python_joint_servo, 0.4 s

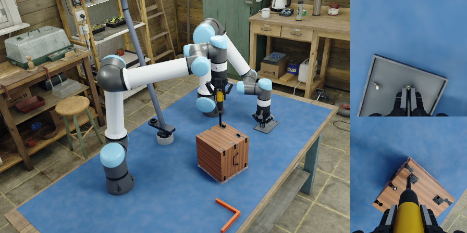R joints 44 8 76 84 90 106, 367 57 386, 0 0 -100, 89 47 0, 29. L joints -22 1 143 145 90 86, 422 419 28, 0 0 -100, -96 -30 0, 2. Camera 1166 -1089 1183, -59 60 -54, 75 65 -10
right.servo_j([0.762, 0.144, 1.319, 1.466, 1.573, 1.849])
right.gripper.move(0.029)
left.servo_j([-0.376, 0.024, 2.500, 2.523, 1.569, 1.495])
left.gripper.move(0.002)

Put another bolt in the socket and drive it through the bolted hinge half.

right.servo_j([0.761, 0.145, 1.323, 1.471, 1.573, 1.848])
right.gripper.move(0.020)
left.servo_j([-0.375, 0.028, 2.501, 2.527, 1.570, 1.496])
left.gripper.move(0.000)
